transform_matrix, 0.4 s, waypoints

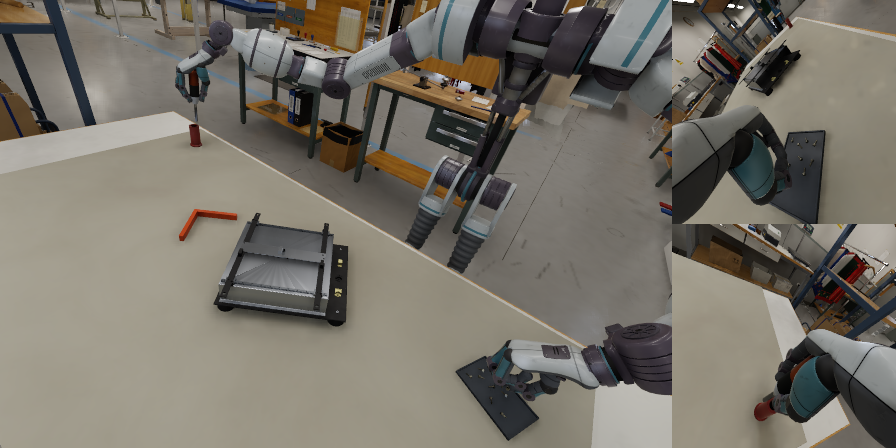R 379 -995 217, 0 -1 -100, 82 -58 0, 21, tips 22 34 153, 34 76 155, 9 76 154. L 556 326 45, 15 -1 -99, -22 97 -4, 0, tips 24 -49 133, 28 -65 135, 9 -55 81. Base. Camera 1074 167 652, -68 -42 -60, -61 78 15
right matrix: 0.578 0.816 -0.002 0.379 0.816 -0.578 -0.005 -0.995 -0.005 0.001 -1.000 0.217; gripper: 0.021; thumb: 0.022 0.034 0.153; index: 0.034 0.076 0.155; middle: 0.009 0.076 0.154
left matrix: -0.964 -0.219 0.151 0.556 -0.222 0.975 -0.007 0.326 -0.146 -0.040 -0.988 0.045; gripper: 0.000; thumb: 0.024 -0.049 0.133; index: 0.028 -0.065 0.135; middle: 0.009 -0.055 0.081
base: 0.000 0.000 0.000

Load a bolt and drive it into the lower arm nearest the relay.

right matrix: 0.437 0.900 -0.009 0.388 0.900 -0.437 0.000 -0.913 -0.004 -0.008 -1.000 0.228; gripper: 0.006; thumb: 0.026 0.060 0.145; index: 0.030 0.057 0.148; middle: 0.009 0.071 0.152
left matrix: -0.879 -0.351 0.324 0.552 -0.328 0.936 0.124 0.323 -0.347 0.003 -0.938 0.065; thumb: 0.025 -0.051 0.131; index: 0.029 -0.063 0.134
